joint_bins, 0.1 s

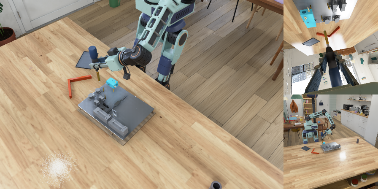R joints -62 67 -41 77 -20 67 120, 571 134 986, 25 -82 -52, 96 29 1, 29. Torso joints 429. Base. Camera 1017 913 1765, -45 -48 -75, -72 69 0

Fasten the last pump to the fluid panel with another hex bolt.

128 132 129 126 129 127 130 0 128 128 128 128
